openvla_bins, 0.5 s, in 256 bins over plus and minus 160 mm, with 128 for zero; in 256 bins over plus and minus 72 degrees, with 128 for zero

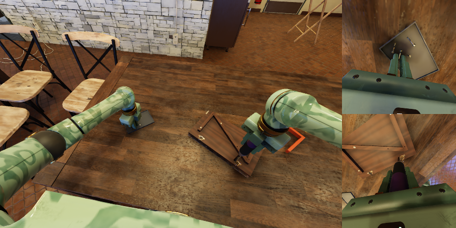R 275 112 497, -1 61 79, 58 65 -49, 33. L -186 58 735, 0 61 79, 33 -75 57, 7. Base. Camera 1394, 0 -61 -79

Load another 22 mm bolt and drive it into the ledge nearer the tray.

129 128 128 128 128 128 52 128 128 128 128 128 128 20 128 128 128
